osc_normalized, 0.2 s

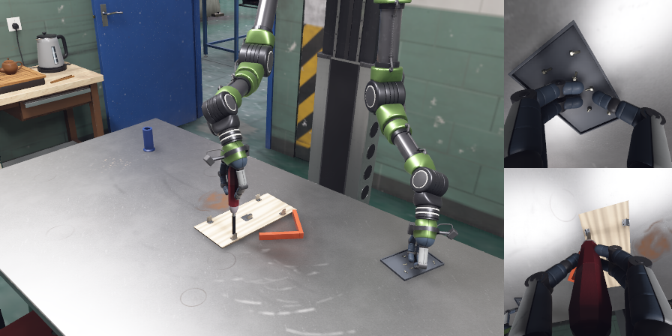R 619 90 168, 0 1 -100, -26 -97 -1, 19, tips 0 -18 145, 12 18 146, -12 18 146. L 364 539 2, 4 -1 -100, 85 53 3, 11, tips 0 14 128, 12 -14 130, -12 -14 130. Base. Camera 1447 882 836, -67 -59 -46, -67 75 2

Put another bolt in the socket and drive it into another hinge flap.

[-0.002, -0.002, -0.004, 0.000, 0.000, 0.000, 0.93, 0.000, 0.000, 0.000, 0.000, 0.000, 0.000, 0.000, 0.000, 0.000, 0.000, 0.000, 0.000, 0.000, 0.000, 0.000, 0.78, 0.000, 0.009, 0.012, 0.000, 0.000, 0.000, 0.000, 0.000, 0.000, 0.000, 0.000, 0.000]
